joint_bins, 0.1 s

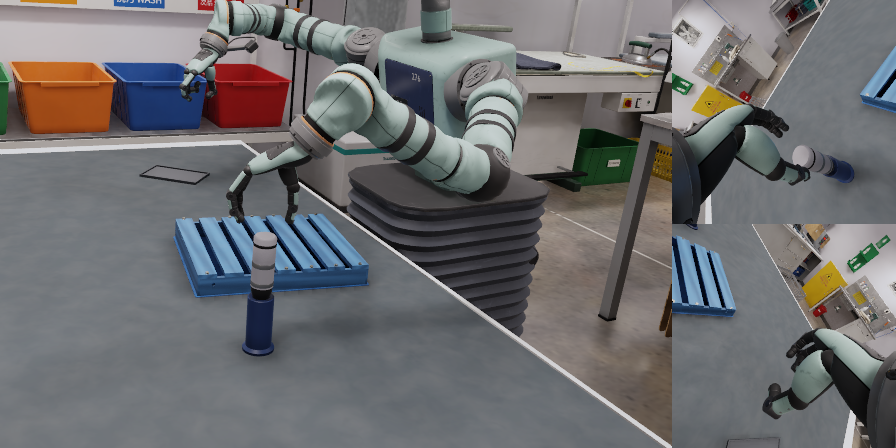R joints 72 88 -48 119 103 -72 50, 509 -251 228, 0 0 -100, 91 42 0, 28, tips 12 11 91, 13 68 92, 5 37 62. L joints 56 60 -4 71 98 -99 14, 629 430 212, 2 -1 -100, -94 35 -2, 57, tips 13 -5 105, 20 -74 105, 5 -74 105. Torso joints 185. Base. Camera 1020 1330 567, -46 -82 -35, -88 46 9

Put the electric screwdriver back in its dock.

128 128 128 128 128 128 128 88 128 128 128 128 128 128 128 128 128 128 128 128 128 128 128 128 180 128 128 128 128 128 128 128 128 128 128 128 128 128
